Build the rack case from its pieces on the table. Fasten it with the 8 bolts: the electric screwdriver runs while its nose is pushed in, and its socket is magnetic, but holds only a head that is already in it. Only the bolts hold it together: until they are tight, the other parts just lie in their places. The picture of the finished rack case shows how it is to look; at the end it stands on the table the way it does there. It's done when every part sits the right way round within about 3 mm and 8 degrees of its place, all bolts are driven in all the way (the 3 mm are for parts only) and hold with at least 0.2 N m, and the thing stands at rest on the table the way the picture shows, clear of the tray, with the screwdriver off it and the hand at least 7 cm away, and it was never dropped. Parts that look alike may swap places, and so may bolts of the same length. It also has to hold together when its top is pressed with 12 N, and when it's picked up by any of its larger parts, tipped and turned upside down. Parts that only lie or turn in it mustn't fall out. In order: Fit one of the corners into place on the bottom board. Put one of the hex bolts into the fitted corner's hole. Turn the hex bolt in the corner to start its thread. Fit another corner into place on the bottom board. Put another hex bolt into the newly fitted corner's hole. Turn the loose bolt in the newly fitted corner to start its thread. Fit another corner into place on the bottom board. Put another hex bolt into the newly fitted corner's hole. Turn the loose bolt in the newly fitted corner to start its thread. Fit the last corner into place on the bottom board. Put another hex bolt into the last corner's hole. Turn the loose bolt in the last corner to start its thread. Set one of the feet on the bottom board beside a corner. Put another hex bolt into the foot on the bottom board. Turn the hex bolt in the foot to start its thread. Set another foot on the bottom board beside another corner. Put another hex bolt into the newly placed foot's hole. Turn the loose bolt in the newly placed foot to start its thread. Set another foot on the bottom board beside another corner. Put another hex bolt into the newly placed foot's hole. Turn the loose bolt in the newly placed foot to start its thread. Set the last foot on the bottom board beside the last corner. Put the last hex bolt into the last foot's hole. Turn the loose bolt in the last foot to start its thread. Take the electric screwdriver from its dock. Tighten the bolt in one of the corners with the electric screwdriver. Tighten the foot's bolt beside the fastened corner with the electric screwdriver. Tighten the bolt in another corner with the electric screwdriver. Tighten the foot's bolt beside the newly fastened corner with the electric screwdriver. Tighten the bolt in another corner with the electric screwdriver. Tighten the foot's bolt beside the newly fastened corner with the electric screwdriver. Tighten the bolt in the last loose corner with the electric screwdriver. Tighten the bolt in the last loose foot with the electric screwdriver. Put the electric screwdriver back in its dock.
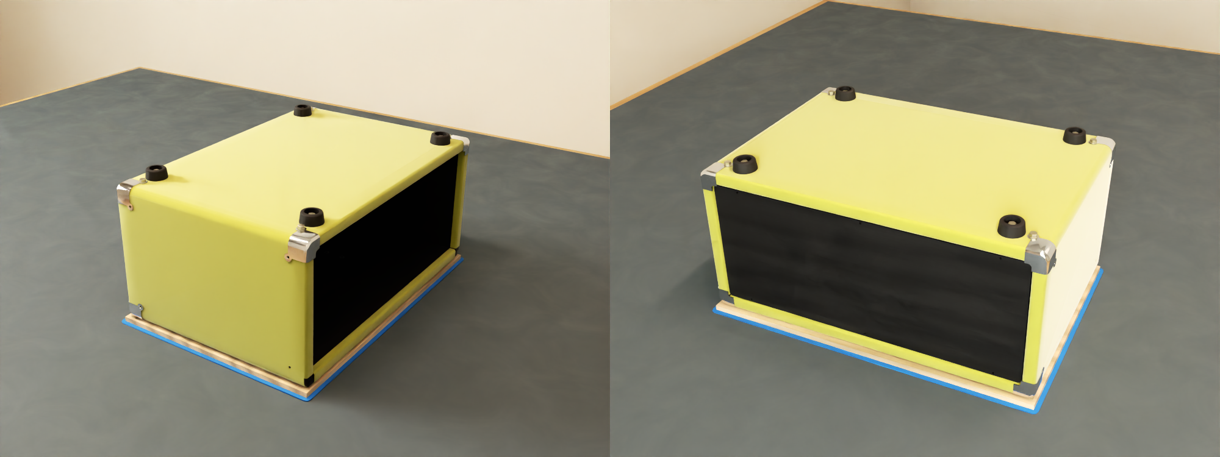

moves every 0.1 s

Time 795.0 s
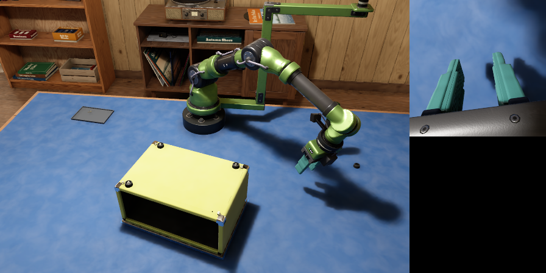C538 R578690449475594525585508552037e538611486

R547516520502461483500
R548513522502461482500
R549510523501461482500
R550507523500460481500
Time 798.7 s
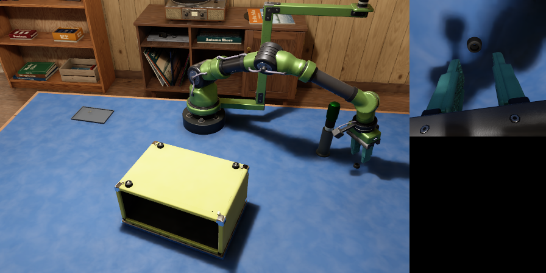C538 R628697472519598508461500592037e547616490

R500506499
R501512499
R502515499
R502515499
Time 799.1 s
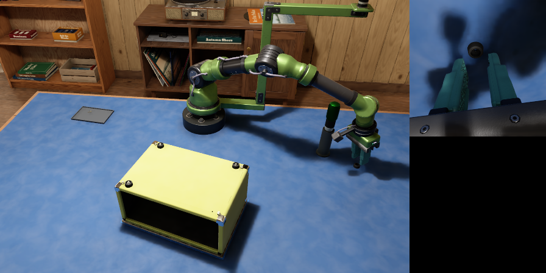C538 R629701471519598508461500592027e548619490

R501513499
R501510500
R500506501
R500503501
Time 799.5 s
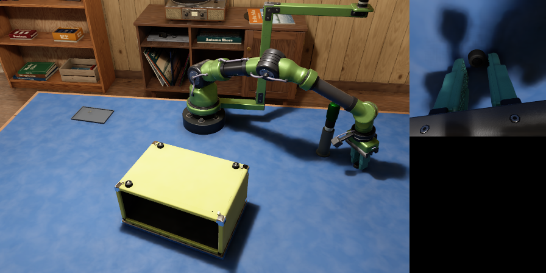C538 R629705471519598508461500592027e549621489

hold
hold
R500500500500500500490
hold
hold
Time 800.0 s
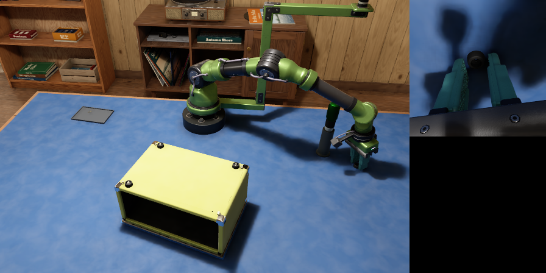C538 R629706471519598508461500592021e549621489

hold
hold
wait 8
R499498500
R498495499500501500500
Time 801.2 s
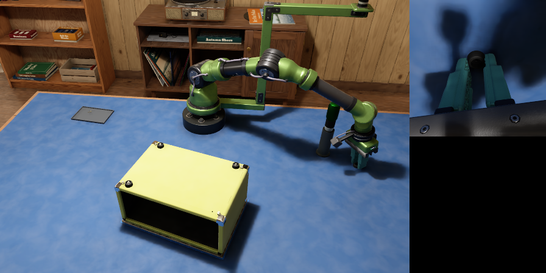C538 R629705472519598508461500592019e549621489

R494491496500502500500
R488488492500503500500
R479486485500505500500
R470485478500507500500
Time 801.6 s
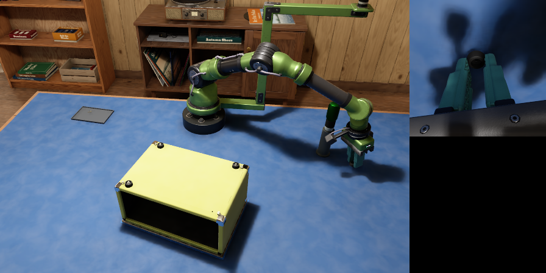C538 R622700467520598507467500594019e544616488

R463485474500509500500
R460485472500510501500
R458485471500510501500
R457484471500511500500
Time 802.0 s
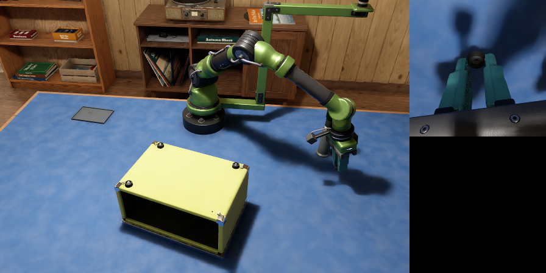C538 R604693455520598504482500598019e531606486

R457483471500511500500
R457483470500510501500
R457483471501510501500
R458483471500511500500
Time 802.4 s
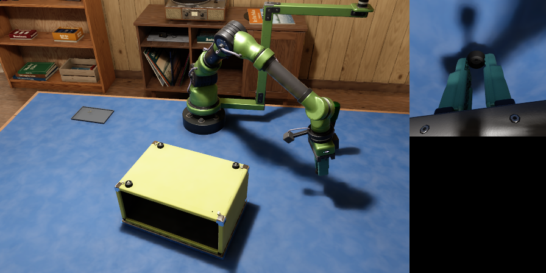C538 R585686442521598501498500600019e518599486

R458483471500511500500
R457483470500511500500
R457482470500511500500
R457483470500510501500
